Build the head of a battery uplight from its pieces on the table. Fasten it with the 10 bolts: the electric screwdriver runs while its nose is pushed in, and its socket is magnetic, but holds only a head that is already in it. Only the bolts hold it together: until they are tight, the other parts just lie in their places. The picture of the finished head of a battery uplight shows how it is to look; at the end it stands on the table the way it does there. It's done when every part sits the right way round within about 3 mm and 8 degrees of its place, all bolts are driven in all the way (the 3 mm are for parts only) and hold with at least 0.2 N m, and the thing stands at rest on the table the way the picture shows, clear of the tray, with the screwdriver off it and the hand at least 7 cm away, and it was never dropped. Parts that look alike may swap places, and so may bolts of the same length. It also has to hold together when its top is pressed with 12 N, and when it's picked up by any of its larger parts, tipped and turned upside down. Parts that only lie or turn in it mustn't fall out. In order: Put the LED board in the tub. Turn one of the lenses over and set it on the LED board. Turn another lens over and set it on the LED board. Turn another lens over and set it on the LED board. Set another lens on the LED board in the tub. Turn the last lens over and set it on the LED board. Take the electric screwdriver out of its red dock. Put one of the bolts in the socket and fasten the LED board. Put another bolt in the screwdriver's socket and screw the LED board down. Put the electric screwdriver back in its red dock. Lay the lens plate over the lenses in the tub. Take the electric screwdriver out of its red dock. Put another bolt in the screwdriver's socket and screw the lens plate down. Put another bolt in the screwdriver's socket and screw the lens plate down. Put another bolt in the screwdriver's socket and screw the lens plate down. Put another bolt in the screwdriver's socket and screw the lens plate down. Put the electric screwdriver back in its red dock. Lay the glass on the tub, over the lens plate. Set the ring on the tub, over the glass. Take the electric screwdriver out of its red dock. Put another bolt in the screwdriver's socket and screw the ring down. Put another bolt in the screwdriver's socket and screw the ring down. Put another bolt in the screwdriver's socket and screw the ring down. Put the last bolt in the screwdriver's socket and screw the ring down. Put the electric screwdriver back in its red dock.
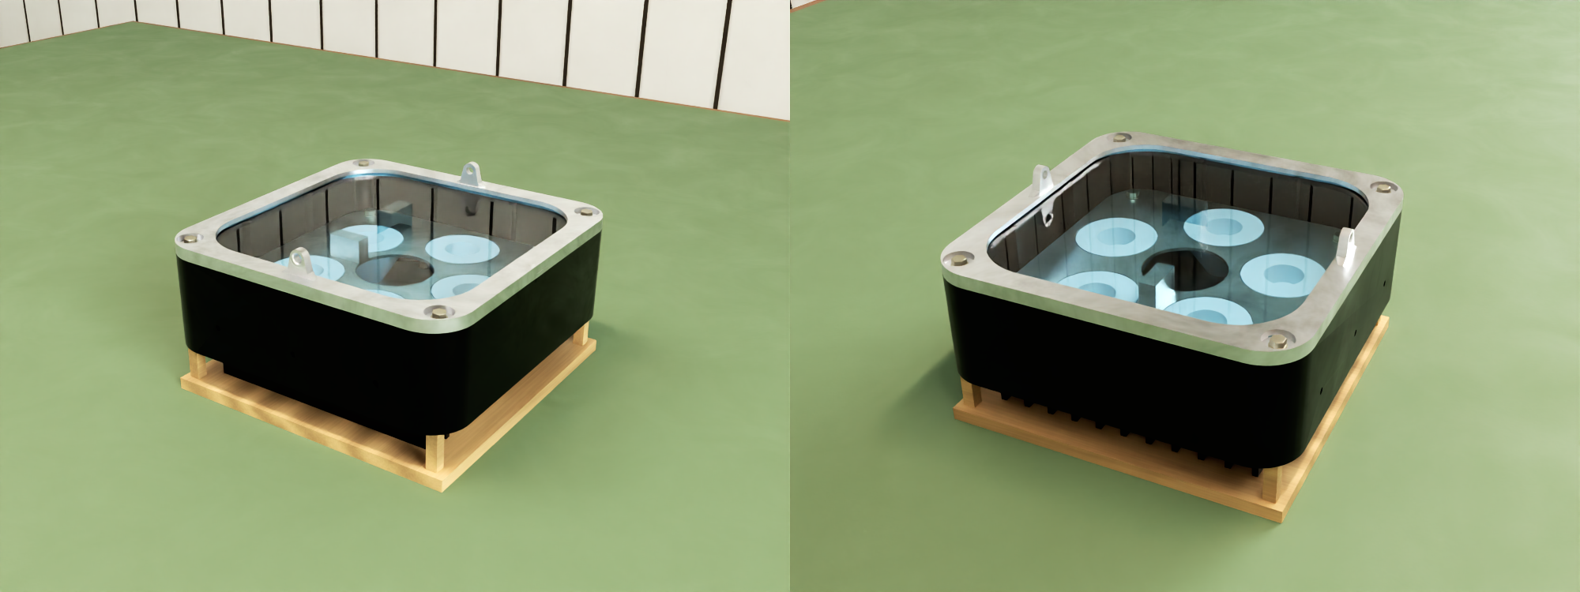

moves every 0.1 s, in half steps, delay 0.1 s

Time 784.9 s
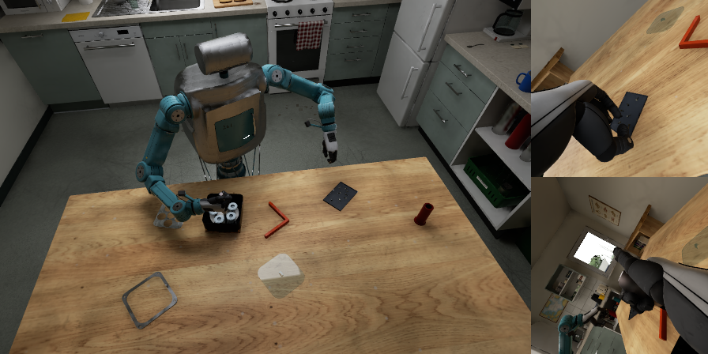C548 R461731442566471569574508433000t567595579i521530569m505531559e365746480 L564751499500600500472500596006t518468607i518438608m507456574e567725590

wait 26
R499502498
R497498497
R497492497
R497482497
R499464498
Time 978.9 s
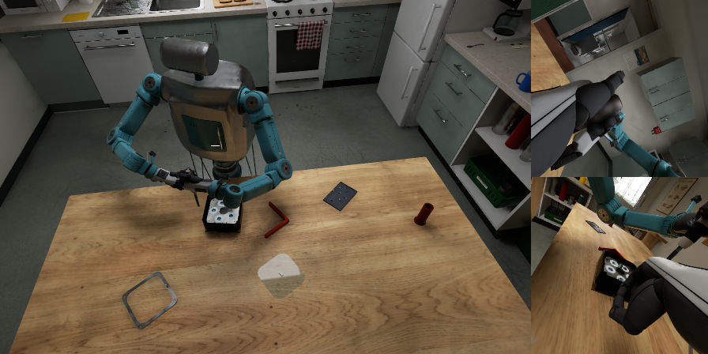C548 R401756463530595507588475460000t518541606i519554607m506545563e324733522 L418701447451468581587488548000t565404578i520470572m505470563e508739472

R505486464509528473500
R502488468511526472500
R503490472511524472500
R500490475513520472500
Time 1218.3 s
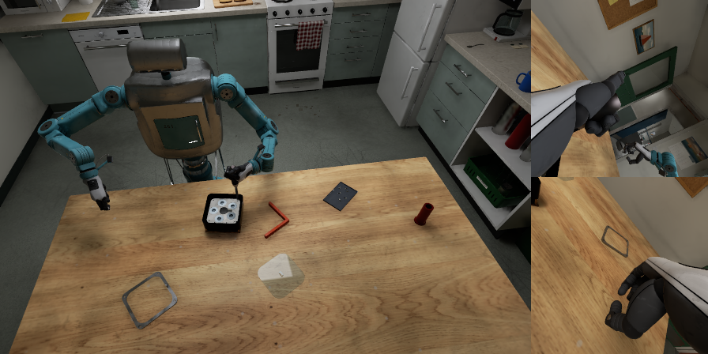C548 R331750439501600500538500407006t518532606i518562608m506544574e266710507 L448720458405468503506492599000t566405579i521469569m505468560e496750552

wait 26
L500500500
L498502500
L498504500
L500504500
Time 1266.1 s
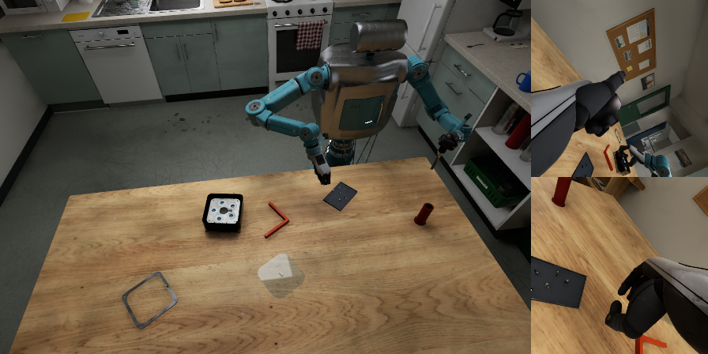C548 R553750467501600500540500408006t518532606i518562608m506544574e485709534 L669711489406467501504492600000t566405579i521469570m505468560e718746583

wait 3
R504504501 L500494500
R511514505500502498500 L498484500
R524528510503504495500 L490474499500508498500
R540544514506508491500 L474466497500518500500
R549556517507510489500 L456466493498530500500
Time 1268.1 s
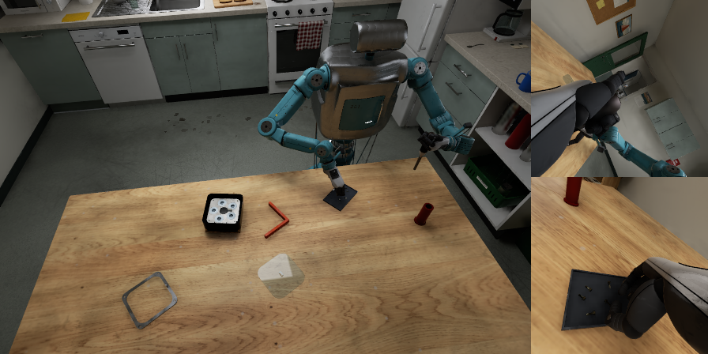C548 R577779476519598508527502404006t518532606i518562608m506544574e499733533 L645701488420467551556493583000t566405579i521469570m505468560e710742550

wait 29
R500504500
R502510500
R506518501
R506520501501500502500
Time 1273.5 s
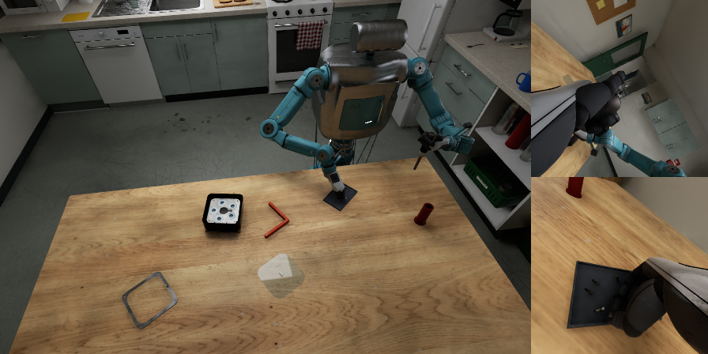C548 R578786476518598508527503404000t518536605i519558606m507544570e501736534 L645701488420467551556493583000t566405579i521469570m505468560e710742551

Rt500502499i500498500m500500497
R500506502m500500497
Rt499498502i499503503m500500507
Ri499502502
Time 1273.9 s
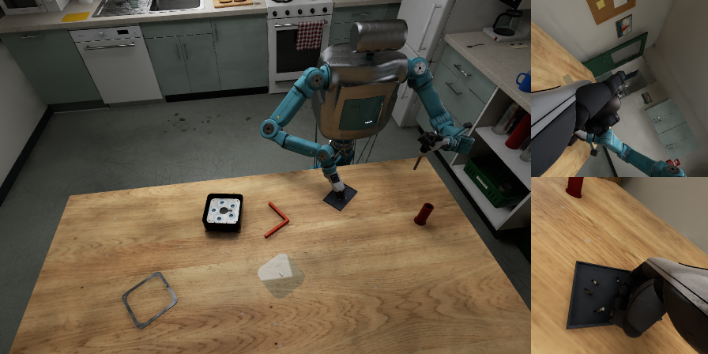C548 R578786476518598508527503404000t518538604i519556605m507544567e501736534 L645701488420467551556493583000t566405579i521469570m505468560e710742551

R500506502t500500501i500500501m500500505
Rt500503499i500498500m500500497
Rm500500497
R500506502t500502500m500500497
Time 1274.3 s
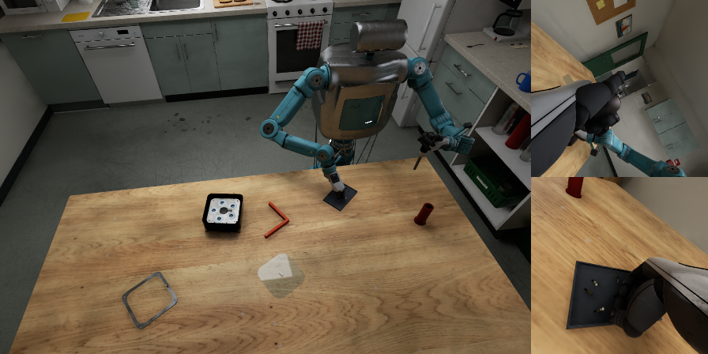C548 R578786476518598508527503404000t518539604i519555606m507543571e501736534 L645701488420467551556493583000t566405579i521469570m505468560e710742551

Rt500501500m500500497
Rt500501500i500499501
Rm500500497
Rt500501500m500500497
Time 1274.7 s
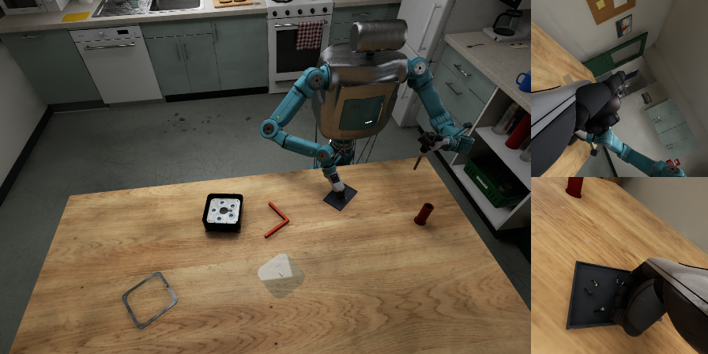C548 R578786476518598508527503404000t518540604i519554605m507543568e501736534 L645701488420467551556493583000t566405579i521469570m505468560e710742551

Rt500502500i500499500m500500497
Ri500498500m500500497
Rm500501498
hold
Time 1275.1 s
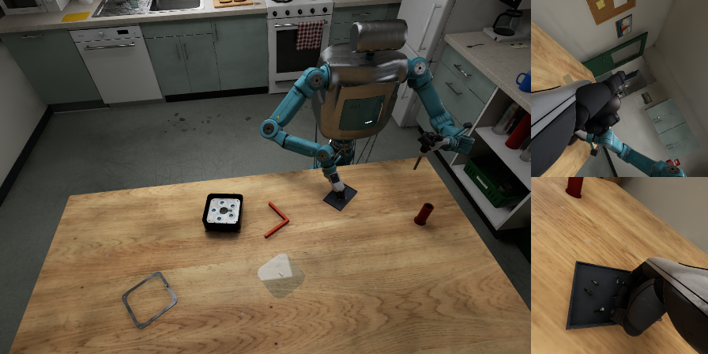C548 R578786476518598508527503404000t518540605i519554606m507544564e501736534 L645701488420467551556493583000t566405579i521469570m505468560e710742551

Rm500501499e525548539
hold
R499504504t500502499
R500502502
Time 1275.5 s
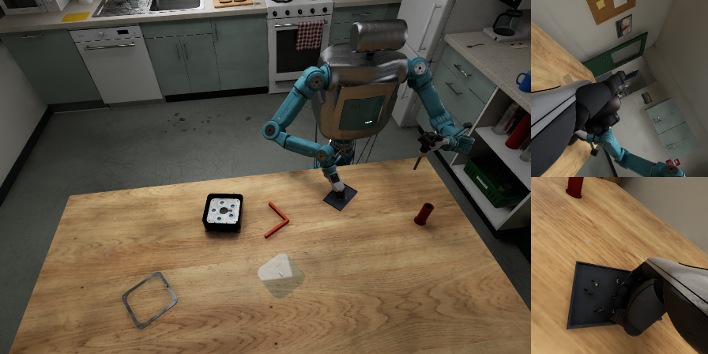C548 R578786476518598508527503404000t518540605i519554606m507545563e504742539 L645701488420467551556493583000t566405579i521469570m505468560e710742551

R500498502
R500496502
R500496500i500498499
R500496500
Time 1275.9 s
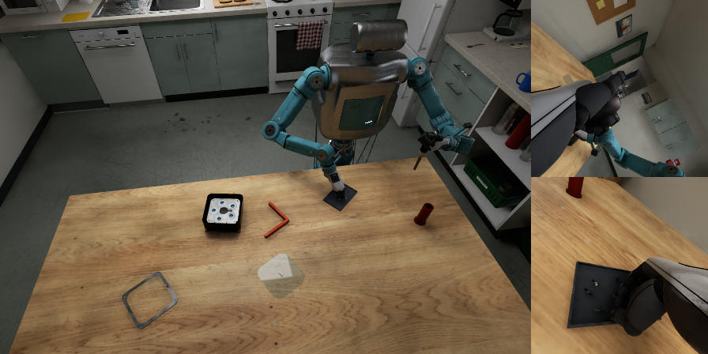C548 R578786476518598508527503404000t518540605i519554606m507545563e504742539 L645701488420467551556493583000t566405579i521469570m505468560e710742551

hold
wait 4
Rt501503499i501496499
Rt501509496i502492496m500500501
Rt502514492i503487492
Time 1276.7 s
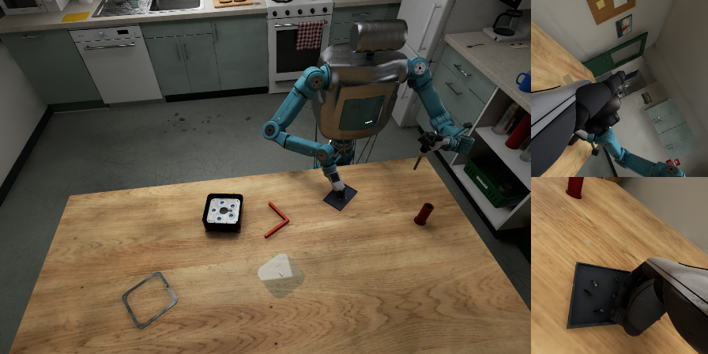C548 R578785476518598508527503404000t518540605i519554607m507545563e504741539 L645701488420467551556493583000t566405579i521469570m505468560e710742551

Rt502515490i502486490
R500498500t502516490i502485490
R500490500m500500499
R500480500
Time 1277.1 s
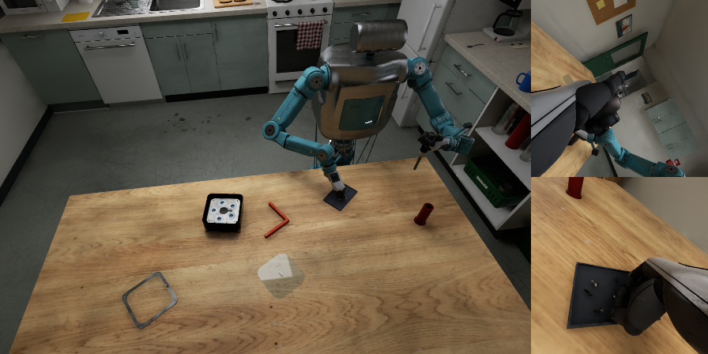C548 R578785476518598508527503404000t518541605i519553607m507545564e504741539 L645701488420467551556493583000t566405579i521469570m505468560e710742551

R500472500i504485489
R500468500
R500472500
R500480500
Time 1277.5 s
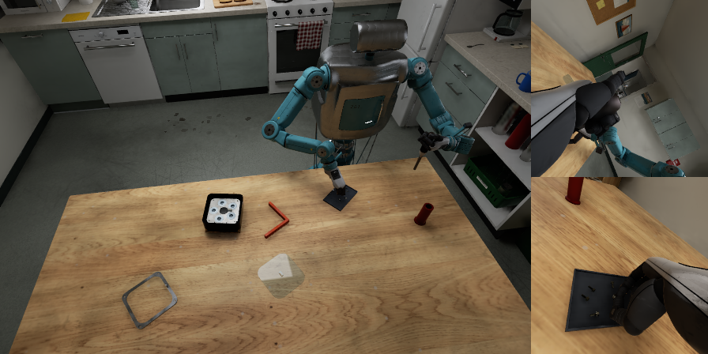C548 R578780476518598508527503404000t517541606i519553608m507545563e503740537 L645701488420467551556493583000t566405579i521469570m505468560e710742551

R500490500
hold
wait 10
R500498500
R500490500
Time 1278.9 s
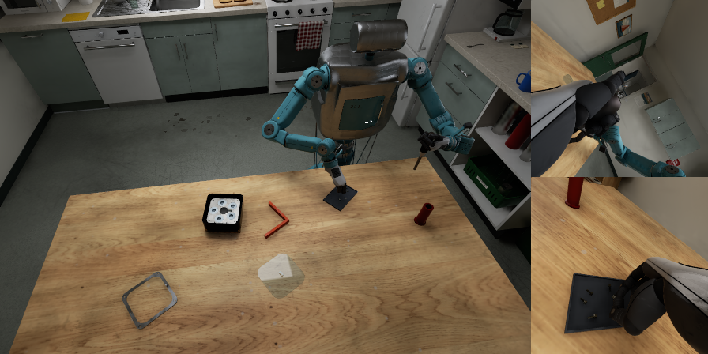C548 R578777476518598508527503404000t517541606i519553608m507545563e503739536 L645701488420467551556493583000t566405579i521469570m505468560e710742551

R500480500
R500460500
R500442500
R500434500
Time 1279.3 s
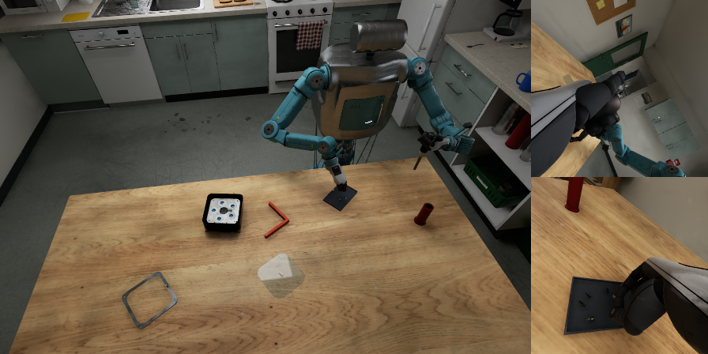C548 R578772476518598508527503404000t517541606i519553608m507545563e503738535 L645701488420467551556493583000t566405579i521469570m505468560e710742551

R500434500
R498448500
R498466500i504485488
R498484500
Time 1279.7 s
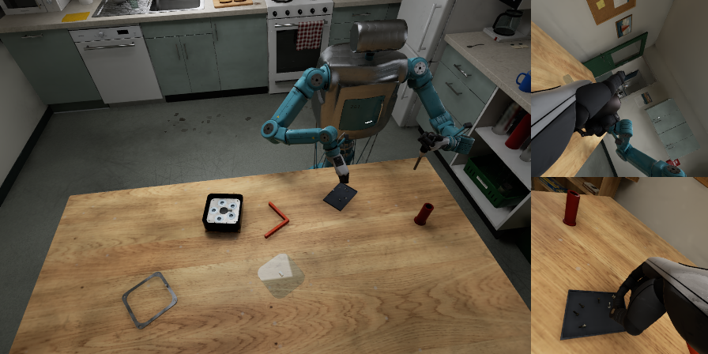C548 R578759476518598508527503404000t517541606i519553608m507545563e503735530 L645701488420467551556493583000t566405579i521469570m505468560e710742551

hold
R500500500
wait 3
B500499500
B502495498
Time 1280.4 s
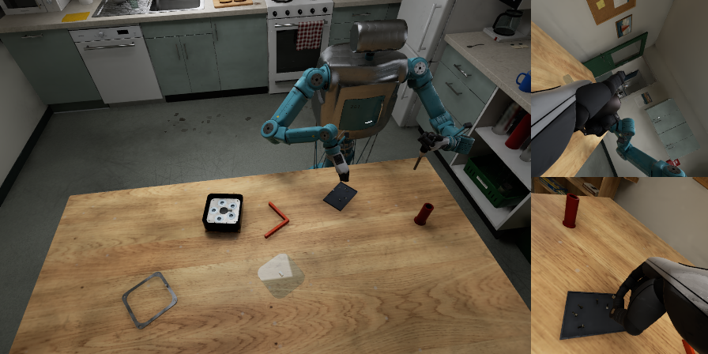C548 R578757476518598508527503404000t517541606i519553607m507545563e503734529 L645701488420467551556493583000t566405579i521469570m505468560e710742551

B504489496
B506483493
B508478491
B510473489
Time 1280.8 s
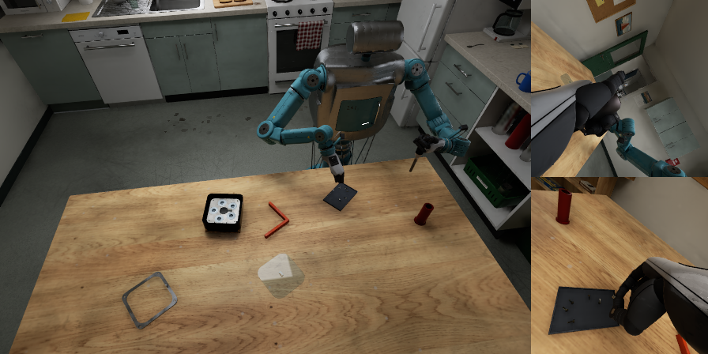C548 R571757474518598508525503403000t517541606i519553607m507545563e498734528 L638701484421467552557493582000t566405579i521469570m505468560e706742547

B512467487
B514462484
B515457482
B517453481
